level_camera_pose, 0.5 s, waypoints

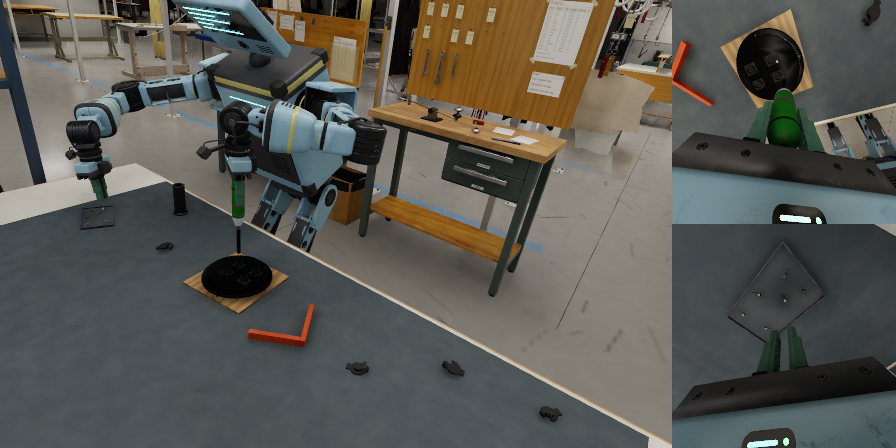R -704 630 1250, 13 99 -6, 12 4 99, 12. L -209 472 992, 0 100 1, -37 -1 93, 33. Base. Camera 1466, 4 47 88, 100 -10 0
R324658563513599494512504599012 L448618498500600501463499593033 B500500500

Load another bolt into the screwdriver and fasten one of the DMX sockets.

R315663565499600500507500600012 L448618498500600501463499593000
